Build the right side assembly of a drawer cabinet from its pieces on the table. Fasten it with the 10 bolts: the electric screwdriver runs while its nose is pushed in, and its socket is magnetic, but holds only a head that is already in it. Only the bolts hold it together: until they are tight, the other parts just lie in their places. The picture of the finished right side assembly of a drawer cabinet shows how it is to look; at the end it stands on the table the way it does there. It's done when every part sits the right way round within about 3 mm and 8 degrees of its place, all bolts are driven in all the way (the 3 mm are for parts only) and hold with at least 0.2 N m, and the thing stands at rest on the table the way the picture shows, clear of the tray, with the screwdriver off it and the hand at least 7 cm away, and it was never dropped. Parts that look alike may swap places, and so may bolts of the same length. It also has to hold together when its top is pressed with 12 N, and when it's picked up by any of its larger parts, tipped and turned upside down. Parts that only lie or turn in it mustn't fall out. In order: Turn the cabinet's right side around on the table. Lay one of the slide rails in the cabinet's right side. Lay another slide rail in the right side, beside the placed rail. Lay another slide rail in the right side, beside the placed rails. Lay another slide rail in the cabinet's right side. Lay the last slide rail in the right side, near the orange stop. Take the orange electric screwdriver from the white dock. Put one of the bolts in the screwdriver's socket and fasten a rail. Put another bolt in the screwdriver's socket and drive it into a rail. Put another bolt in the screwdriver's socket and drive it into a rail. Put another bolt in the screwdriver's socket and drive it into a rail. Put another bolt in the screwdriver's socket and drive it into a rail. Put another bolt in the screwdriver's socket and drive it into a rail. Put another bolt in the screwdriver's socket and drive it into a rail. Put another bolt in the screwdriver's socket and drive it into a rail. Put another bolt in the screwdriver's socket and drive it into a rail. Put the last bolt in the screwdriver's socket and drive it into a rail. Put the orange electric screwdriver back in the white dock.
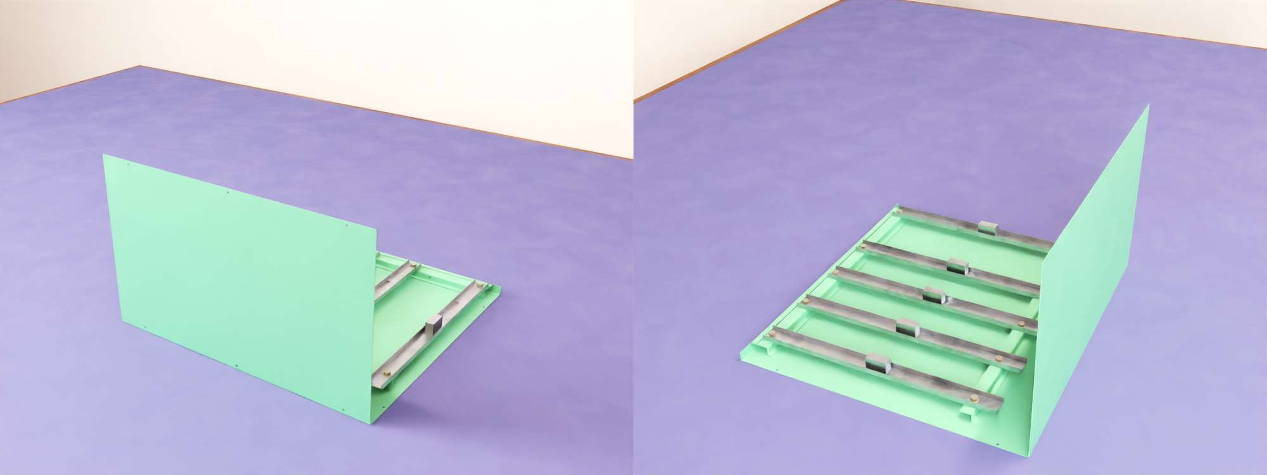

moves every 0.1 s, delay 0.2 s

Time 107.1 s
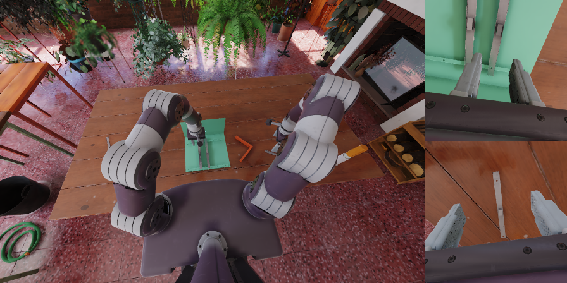C560 R589679349500600499536501593094e570563317 L476689355500600500401500487041e465573317

hold
hold
hold
hold
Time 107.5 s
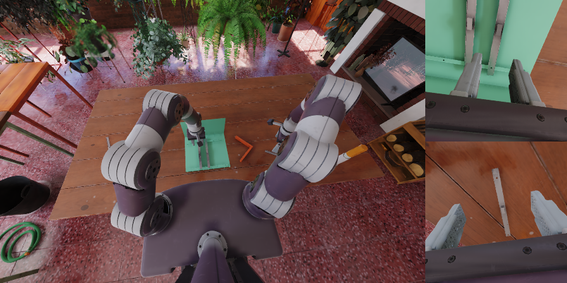C560 R589679349500600499538501593094e570562316 L476689355500600500401500487041e465573317

hold
hold
R499499499
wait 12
R499499499500499500460
R501501499500492500460
R502503498500482500462
R504505498500472500500
